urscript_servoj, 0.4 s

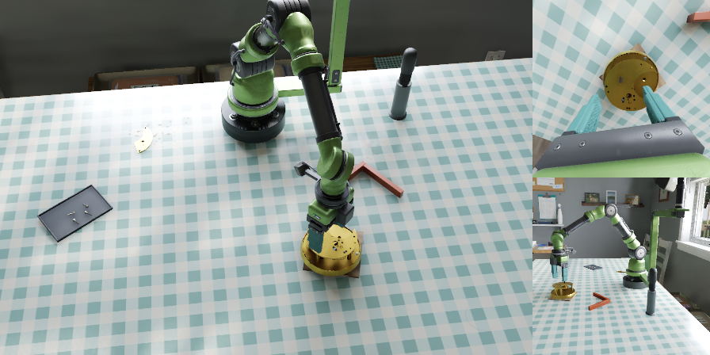R joints -18 33 -6 89 -14 68 -52, 455 113 860, 0 0 -100, -70 71 0, 74. Camera 1229 -98 1974, -64 7 -76, 11 99 0
servoj([-0.3228, 0.5800, -0.1093, 1.5579, -0.2521, 1.1820, -0.9080])
rq_move(55)

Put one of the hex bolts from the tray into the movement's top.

servoj([-0.2864, 0.5548, -0.1271, 1.5692, -0.3144, 1.1969, -0.9963])
rq_move(163)
